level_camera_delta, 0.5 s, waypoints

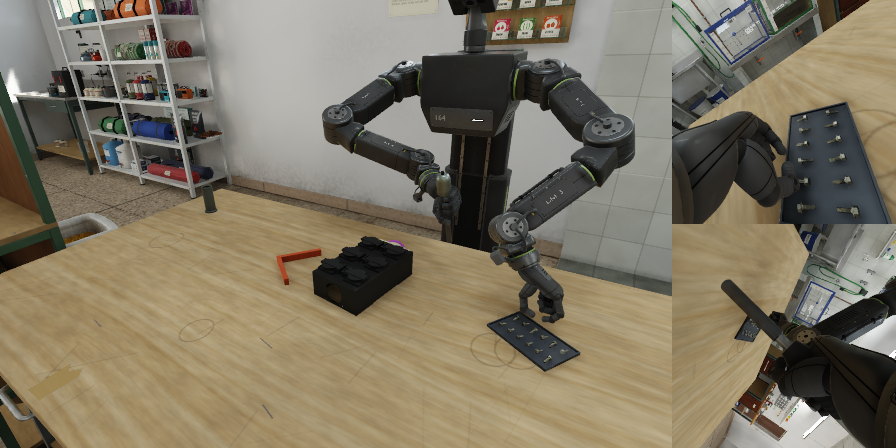R 234 401 865, -40 35 -85, 91 8 -40, 0, tips 31 55 86, 16 28 63, 5 26 63, -7 23 60, -18 22 60. L 399 553 672, -13 98 -16, -79 0 61, 4, tips 15 -27 90, 15 -51 92, 6 -37 62, -8 -34 55, -18 -33 50. Base. Camera 577, -2 42 91, 100 5 0

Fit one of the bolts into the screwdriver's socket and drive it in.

R500499500500500500500t498505497i502509482m500512483r498514480l499510479 L489518487500500500499t500500500i500500500m500500500r500500500l500500500 B500500500
